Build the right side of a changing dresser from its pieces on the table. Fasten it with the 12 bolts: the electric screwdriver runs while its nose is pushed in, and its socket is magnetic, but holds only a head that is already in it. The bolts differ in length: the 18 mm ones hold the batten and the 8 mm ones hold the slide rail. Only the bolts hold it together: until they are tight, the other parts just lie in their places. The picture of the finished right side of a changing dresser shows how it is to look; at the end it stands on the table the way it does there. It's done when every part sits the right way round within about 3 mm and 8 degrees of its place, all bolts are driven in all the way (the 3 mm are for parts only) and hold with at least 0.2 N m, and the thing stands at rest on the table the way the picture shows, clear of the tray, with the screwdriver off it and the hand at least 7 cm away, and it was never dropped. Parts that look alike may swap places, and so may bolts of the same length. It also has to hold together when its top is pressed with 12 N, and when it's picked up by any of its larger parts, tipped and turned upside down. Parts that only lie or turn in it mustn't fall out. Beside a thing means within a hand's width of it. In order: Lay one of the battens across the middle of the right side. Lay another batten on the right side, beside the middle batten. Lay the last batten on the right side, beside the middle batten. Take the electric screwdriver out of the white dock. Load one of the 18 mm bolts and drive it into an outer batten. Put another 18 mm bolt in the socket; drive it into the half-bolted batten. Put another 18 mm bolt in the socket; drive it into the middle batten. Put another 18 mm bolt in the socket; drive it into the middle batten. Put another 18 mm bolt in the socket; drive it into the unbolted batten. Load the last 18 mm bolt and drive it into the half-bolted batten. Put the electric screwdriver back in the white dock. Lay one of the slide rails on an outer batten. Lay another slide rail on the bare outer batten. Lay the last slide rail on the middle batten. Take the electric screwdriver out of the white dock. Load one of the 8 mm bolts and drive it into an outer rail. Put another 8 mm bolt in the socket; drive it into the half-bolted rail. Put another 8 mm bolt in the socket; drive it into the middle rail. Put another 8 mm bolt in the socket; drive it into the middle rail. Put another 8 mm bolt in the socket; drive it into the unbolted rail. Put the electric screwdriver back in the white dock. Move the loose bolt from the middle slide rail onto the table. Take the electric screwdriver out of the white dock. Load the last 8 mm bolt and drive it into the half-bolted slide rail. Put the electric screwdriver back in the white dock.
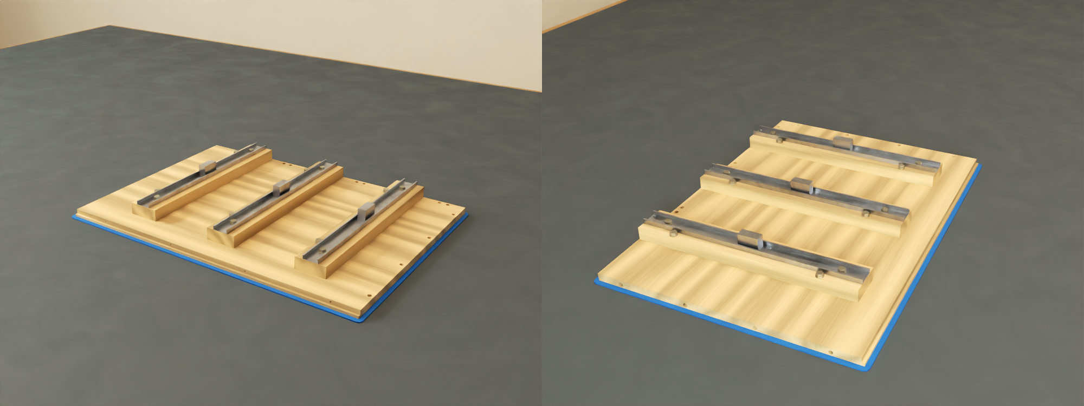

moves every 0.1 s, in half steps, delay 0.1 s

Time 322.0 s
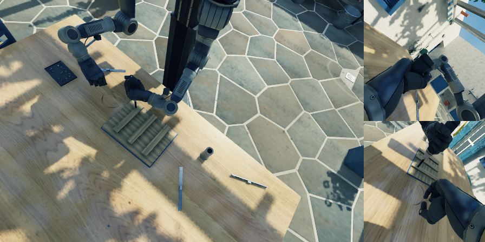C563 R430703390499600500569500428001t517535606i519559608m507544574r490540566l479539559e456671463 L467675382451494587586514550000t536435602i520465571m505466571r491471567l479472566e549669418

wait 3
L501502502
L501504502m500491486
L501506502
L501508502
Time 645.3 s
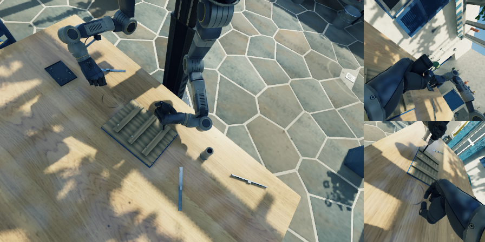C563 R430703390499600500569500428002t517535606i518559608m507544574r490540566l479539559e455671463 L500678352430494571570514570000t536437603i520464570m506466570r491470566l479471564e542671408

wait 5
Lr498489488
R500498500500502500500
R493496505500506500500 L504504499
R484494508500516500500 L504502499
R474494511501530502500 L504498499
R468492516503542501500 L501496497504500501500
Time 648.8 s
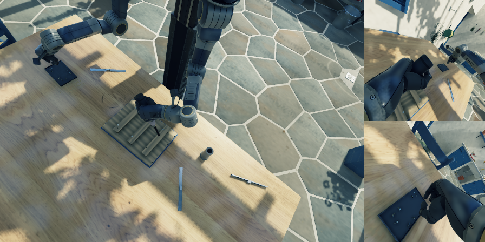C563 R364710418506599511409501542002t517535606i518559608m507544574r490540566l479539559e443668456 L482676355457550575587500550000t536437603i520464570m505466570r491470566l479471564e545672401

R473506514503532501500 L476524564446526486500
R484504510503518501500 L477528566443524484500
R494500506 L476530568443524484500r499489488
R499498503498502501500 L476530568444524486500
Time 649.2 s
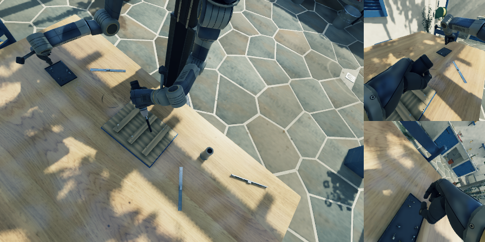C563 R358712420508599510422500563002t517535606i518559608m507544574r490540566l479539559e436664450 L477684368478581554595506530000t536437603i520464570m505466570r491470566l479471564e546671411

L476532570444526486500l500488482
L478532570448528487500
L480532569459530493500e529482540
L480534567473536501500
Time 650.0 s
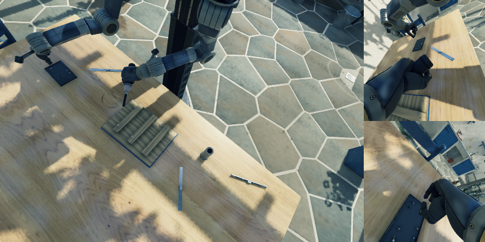C563 R358712421508599510423500564002t517535606i518559608m507544574r490540566l479539559e435664450 L467700396494599514597509476000t536437603i520464570m505466570r491470566l479471564e555667424

R503498501 L485528548530550519500
L485526546530548519500l499489482
L486522543526544518500
L486516539523538515500
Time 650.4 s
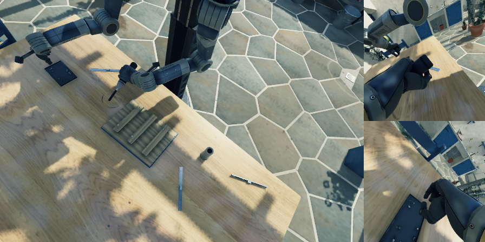C563 R358712421508599510423500564002t517535606i518559608m507544574r490540566l479539559e436664450 L463707408491592537579530446000t536437603i520464570m505466570r491470566l479471564e551670412

L489510529517526511500
L493504517509512507500
L499498509503504503500
hold
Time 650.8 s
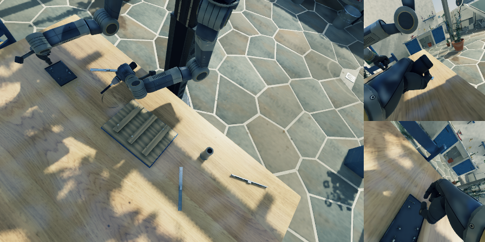C563 R358712421508599510423500564002t517535606i518559608m507544574r490540566l479539559e436664450 L460711415493586550563543435000t536437603i520464570m505466570r491470566l479471564e548671401

hold
L502496499499500503500
hold
hold
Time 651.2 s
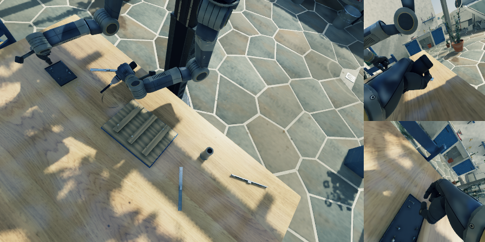C563 R358712421508599510423500564002t517535606i518559608m507544574r490540566l479539559e436664450 L460710415492586550562544435000t536437603i520464570m505466570r491470566l479471564e548671400

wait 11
Ll499488482
hold
hold
hold
Lr498489489
hold
hold
hold
hold
hold
hold
Lr499489489
hold
hold
hold
hold
hold
hold
hold
Ll500488482
hold
hold
hold
hold
hold
hold
hold
Ll499488482
hold
R503508501
R502522499
R502538499
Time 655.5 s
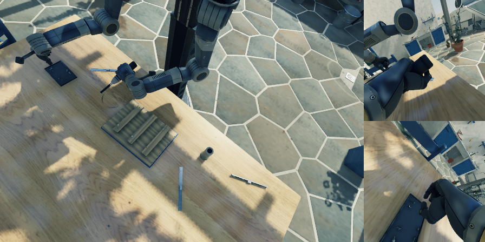C563 R358713421508599510423500564002t517535606i518559608m507544574r490540566l479539559e436664450 L460710415492586550562544435000t536437603i520464570m505466570r491470566l479471564e548671400

R502548499
R502544499
R502532499
R502520499500496500500
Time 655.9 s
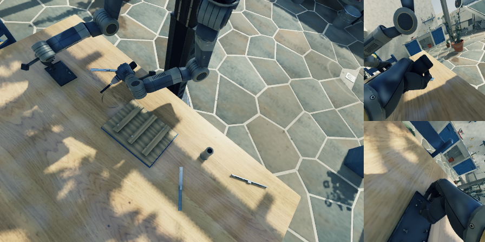C563 R358723420508599510423500564002t517535606i518559608m507544574r490540566l479539559e435664449 L460710415492586550562544435000t536437603i520464570m505466570r491470566l479471564e548671400

R504510501500494500500
R508504497501484502500
R509500495501470502500
R506500494500464500500
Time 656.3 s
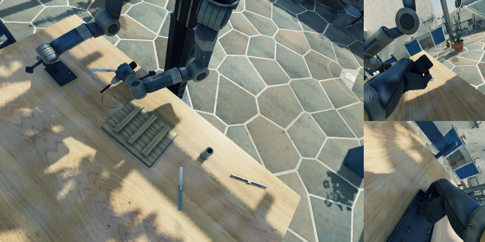C563 R358726420507599511417499556002t517535606i518559608m507544574r490540566l479539559e437665450 L460710415492586551562544435000t536437603i520464570m505466570r491470566l479471564e548671400

R502500495500466500500 Li500492485
R499500498498476501500
R497504499
R497506499500498500500
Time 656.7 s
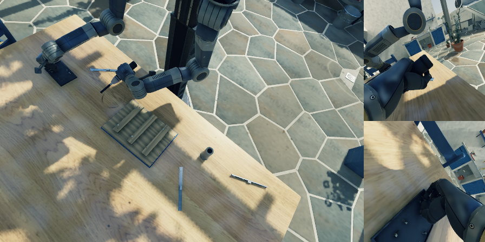C563 R358726419504599512407500537001t517535606i518559608m507544574r490540566l479539559e441667455 L460710415492586551562544435000t536437603i519464570m505466570r491470566l479471564e548671400

R500506500t501499501 Ll498489483
R503506501
L500498500
Rt502498502 Li501492486
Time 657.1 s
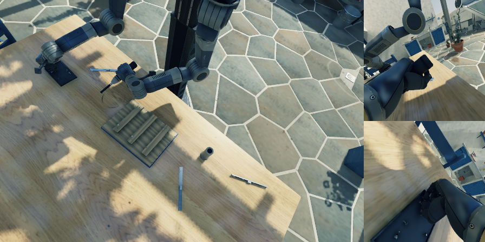C563 R358726419504599512407499537001t517536605i518559608m507544574r490540566l479539559e441667455 L460710415492586551562544435000t536437603i519464570m505466570r491470566l478471564e547671400

hold
Rt502497502 Ll500488482
Rt501503501i500495500
hold
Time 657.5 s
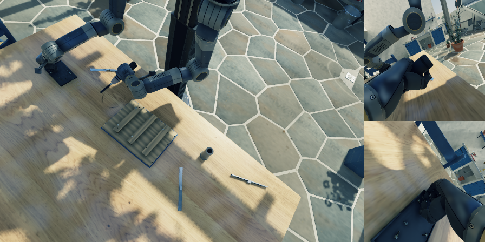C563 R358726419504599512407499537002t518534607i518559607m507544574r490540566l479539559e441667455 L460710415492586551562544435000t536437603i519464570m505466570r491470566l478471564e547671400

hold
Rt500503500i501495500
Ri501495500
Rt500503500i501495500
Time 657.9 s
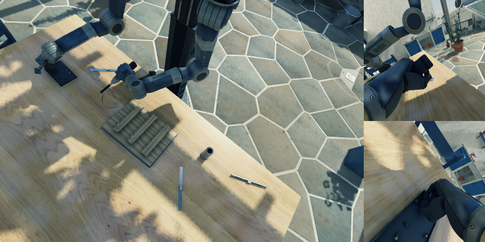C563 R358726418504599512407499537000t518539607i519554608m507544574r490540566l479539559e441667455 L460710415492586550562544435000t536437603i519464570m505466570r491470566l478471564e547671400

Rt500499499i499500500
Rt500502498i500498499m500500499r500500499
Ri500497498m500500497r500500497l500500498 Li502492486
hold
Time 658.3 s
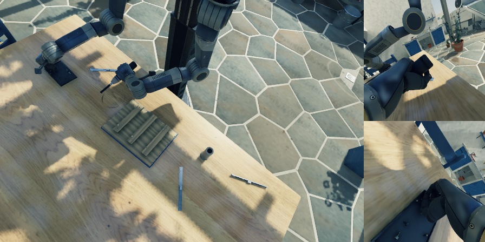C563 R358726418504599512407499537000t518539606i519553607m507544573r491540566l479539559e441667455 L460710415492586550562544435000t536437603i519464570m505466570r491470566l478471564e547671400

Rt500503499m500500497r500500497l501500497 Lr499489488
Rm500500497r500500497
R505502502m500500497l500500497
R505498502m500500497r499500497
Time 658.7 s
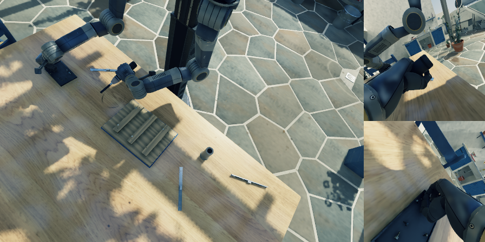C563 R358726418504599512407499537000t518540606i519553607m507544569r491540562l480539556e441667455 L460710415492586551562544435000t536437603i520464570m505466570r491470566l478471564e547671400

R505492502m500500497r499501498l500501498
R503484501m500500497
R501480502r500501499l500501499 Li501492486
R501480502r500501499l500501499
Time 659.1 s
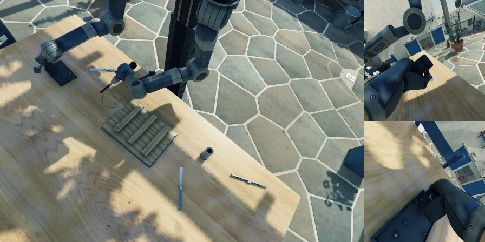C563 R358724418504599512407500537000t518540606i519553608m507544566r490541559l479540554e441667455 L460710415492586551562544435000t536437603i520464570m505466570r491470566l478471564e547671400

R503488501
Rr500501499 Lr499489489
R502498499r500501499
hold
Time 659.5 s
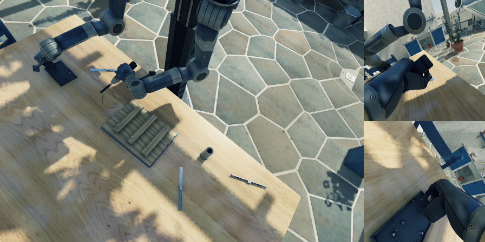C563 R358723419505599512407500537000t518540606i519553608m507544565r490542558l478541553e441667455 L460710415492586551562544435000t536437603i520464570m505466570r491470566l478471564e548671400

hold
R503498501 L502496499
R508490499 L504492492503498501500
R516480496 L508484480506494500500
R532468488500502500500 L511472460513486500500
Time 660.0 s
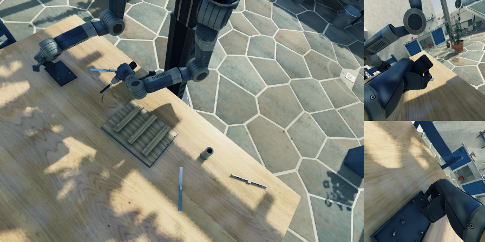C563 R359722418505599512407500537000t518540606i519553608m507544565r490542558l479541553e441667455 L460710415492585552563545436000t536437603i520464570m505466570r491470566l478471564e547671400

R550460480500504500500 L513460442523480498500
R566464472500506500500 L517452428530476495500
R577472466500508500500 L520446420535472496500
R584482463500508500500 L520444420535472496500
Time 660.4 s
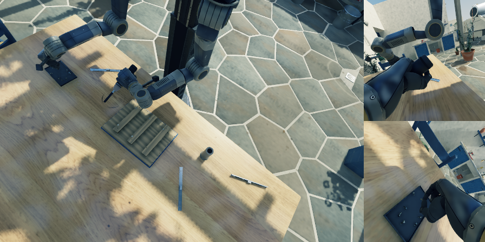C563 R369715414505599512408500540000t518540606i519553608m507544565r490542558l479541553e445668456 L463702403485576564572552454000t536437603i520464570m505466570r491470566l478471564e547671402

R590494461500508500500 L521444422535472496500l500488482
R588506462500506500500 L521444422535472496500i500492486
R584516463501506497500 L521446422533474497500
R579528465501508497500 L519446423530474495500
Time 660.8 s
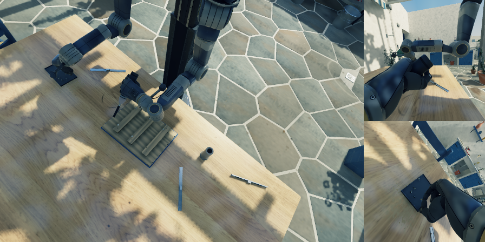C563 R388713405504599511410499544000t518540606i519553608m507544565r490542558l479541553e450669456 L466689386471556578580559487000t536437603i520464570m505466570r491470566l479471564e546671401

R569538469500506500500 L519444423532474495500
R550544480500504500500 L521444422533474497500
R534542488499504498500 L522444424531474497500
R517532494 L520444427530474495500
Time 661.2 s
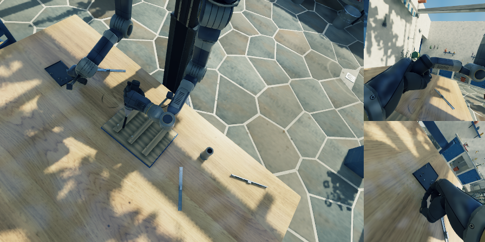C563 R401720399505599512412499548000t518540606i519553608m507544565r490542558l479541553e452669454 L470678370458538582582556515000t536437603i519464570m505466570r491470566l479471564e545671398

R506522500 L517446428532474495500i501492486
R501514502 L516446426532472495500
R501506502 L520446425532472495500
Ri501497498 L520448425535470496500l499489482
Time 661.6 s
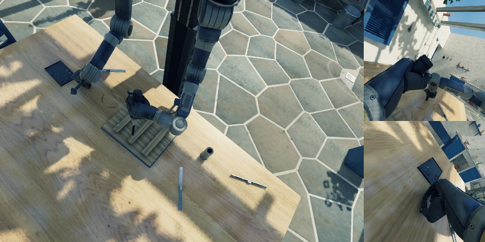C563 R405727398506599511413499550000t518540606i519553608m507544565r490542558l479541553e452669453 L474664351440517578576543549000t536437603i519464570m505466570r491470566l479471564e545671396

R501500502 L518452427537470495500
L518458432535472496500
L516464439528474496500
L512474455520482497500
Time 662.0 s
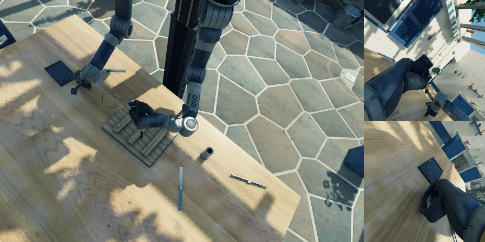C563 R405727398506599511413500549000t518540606i520553607m507544565r490542558l479541553e452669453 L477653334425498566563524574000t536437603i519464570m505466570r491470566l478471564e545671395

L508484474512490498500
L504492488
L501496497499498498500
Li502492486
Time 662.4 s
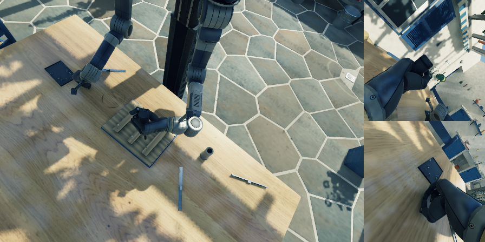C563 R405727398506599511413500549000t518540606i520553607m507544565r490542558l479541553e452669453 L479649326419492558556514581000t536437603i519464570m505466570r491470566l478471564e545671393

L499498504r498489489
hold
hold
L501498504499500496500
hold
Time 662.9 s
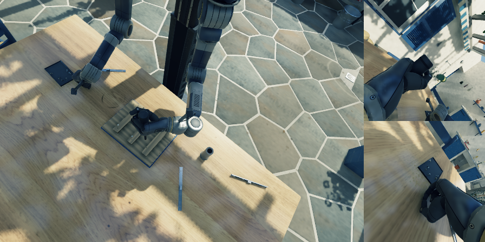C563 R405727398506599511413500549000t518540606i520553607m507544565r490542558l479541553e452669453 L479649326419492557556514582000t536437603i520464570m505466570r491470566l478471564e545671394

hold
Rt501503499 Li501492486
Lr499489489
hold
L499496503l500489481
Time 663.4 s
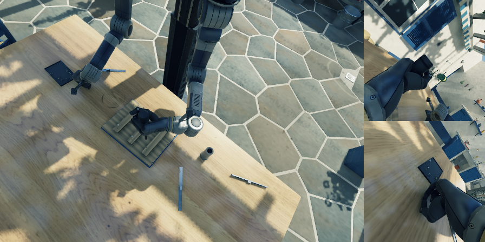C563 R405727398506599511413500549000t518540606i520553607m507544565r490542558l479541553e452669453 L479649326418493557556513582000t536437603i520464570m505466570r491470566l478471564e545671394

hold
hold
L501498502
hold
hold
hold
hold
hold
Ll500488482
hold
hold
Ll499488482
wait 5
Ll499488483
Ri500497499
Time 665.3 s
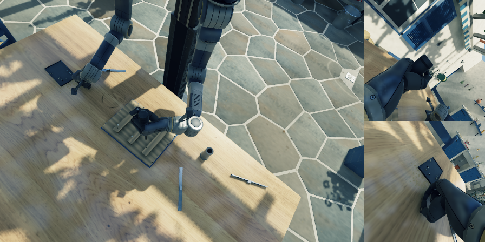C563 R405727398506599511413500549000t518540606i520553607m507544565r490542558l479541553e452669453 L479649326418493557556513582000t536437603i520464570m505466570r491470566l479471564e545671394

hold
Rt501503498
hold
Li500492486
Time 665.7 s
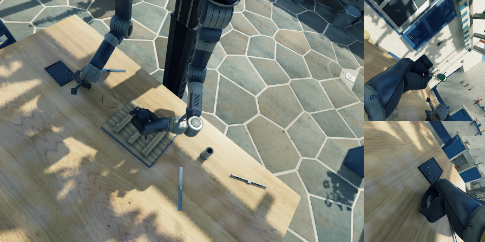C563 R405727398506599511413500549000t518539606i519552608m507544565r490542558l479541553e452669453 L479649326418493557556513582000t536437603i520464570m505466570r491470566l479471564e545671394

hold
hold
hold
hold
Li501492486
hold
hold
hold
Rt500503498
hold
Ll500488483
hold
hold
hold
hold
hold
Ll499488483
hold
Li502492486
hold
hold
hold
hold
hold
Li501492486
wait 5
Rt500502499
Rt500501500i500499500
Rt500499500i500501500
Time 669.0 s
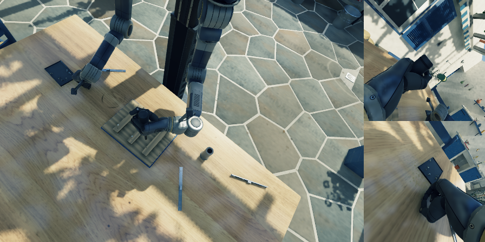C563 R405727398506599511413500549000t518539606i519552608m507544565r490542558l479541553e452669453 L479649326418493557556513582000t536437603i520464570m505466570r491470566l479471564e545671394

Rt500498500i500502500
Rt500497500i500503500
Rt500499500 Lr499489488
hold
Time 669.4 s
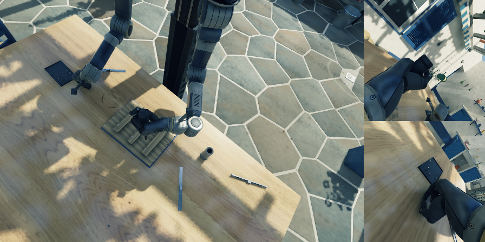C563 R405727398506599511413500549000t518537607i519554607m507544565r490542558l479541553e452669453 L479649326418493557556513582000t536437603i520464570m505466570r491470566l479471564e545671394

hold
Rt500498500i499503500
Ri499504500
R501500502i499503500
Ri500502500m500500502r500499502l500500501
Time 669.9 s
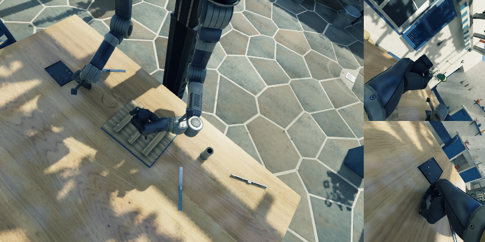C563 R405727398506599511413500549000t518536606i518558607m507544565r490542558l479541553e452669453 L479649326418493557556513582000t536437603i520464570m505466570r491470566l479471564e545671394

hold
R501496502 Lr499489489
R499490503
R499478503m500499503r500500502l501499502 Li500492486
R501464502500498500500m500499505l501498503
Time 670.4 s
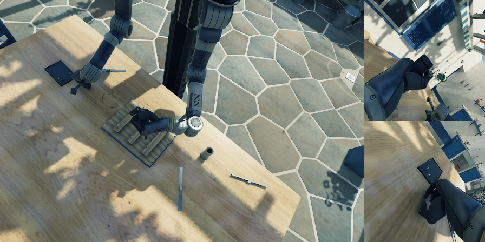C563 R405726398506599511413500549001t518535606i518559607m507544567r490541560l478541554e452669453 L479649326418493557556513582000t536437603i520464570m505466570r491470566l479471564e545671394

R501448502499490498500m500500505
R501436502497478497500m499500504r500500502l500499502
R499436503496462495500r500500502l500500502
R499442504495450493500t499500500m500500502r500500502 Ll499488484
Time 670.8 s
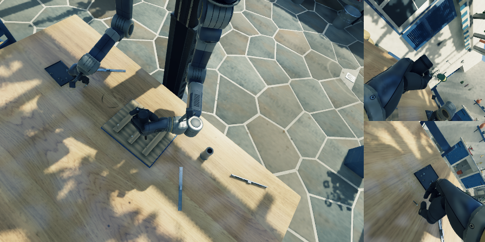C563 R405714397506599510408502538001t518535606i518559607m506543573r490541562l479538557e453670455 L479649325418493557556513582000t536437603i519464570m505466570r491470566l479471564e545671394

R499452504495444493500r500500502l500500502 Li501492486
R499460503495442491500r500500502
R500466500493440492500
R500466500493440492500r500499501
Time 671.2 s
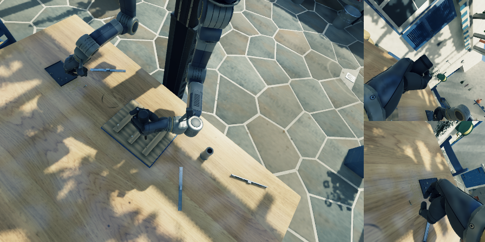C563 R404703397508599510400509496001t517535606i519559607m507543574r490541565l479538559e457671463 L479649326418493557556513582000t536437603i519464570m505466570r491470566l479471564e545671394

R499468503493440492500
R499470503493440492500 Ll499489483
R501472502495440491500
R499474503495440491500
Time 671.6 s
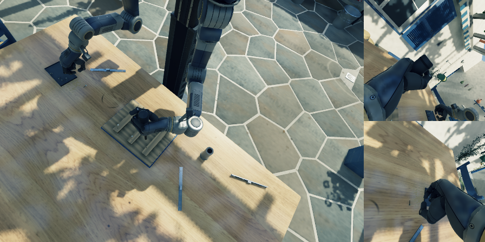C563 R404697397510599509414514451001t517535606i519559607m507543574r490540566l479538559e461671467 L479649326418493557556513582000t536437603i519464570m505466570r491470566l478471564e545671394

R498478501493438492500
R500484500493438492500
R499492503495440491500
R499500503495440491500
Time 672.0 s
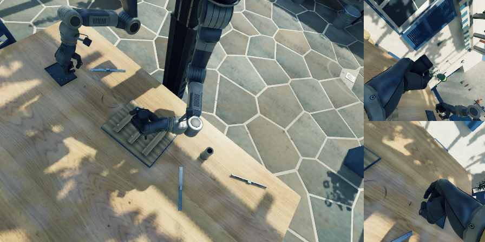C563 R404693397512599510446515417001t517535606i519559607m507543574r490540566l479538559e459671465 L479649326418493557556513582000t536437603i519464570m505466570r491470566l478471564e545671394

R500508500493438492500 Li502492486
R500516500493438492500
R499522503495440491500e458494490
R499526503495440491500
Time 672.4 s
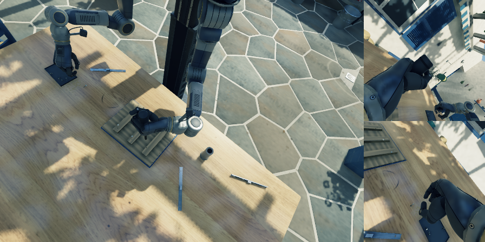C563 R404695397514598512491513401001t517535606i519559607m507543574r490540566l479538559e452671462 L479649326418493557556513582000t536437603i520464570m505466570r491470566l478471564e545671394

R501530502493440492500
R503532501492440490500
R501534502495440491500 Lr498489488
R498534501493440492500
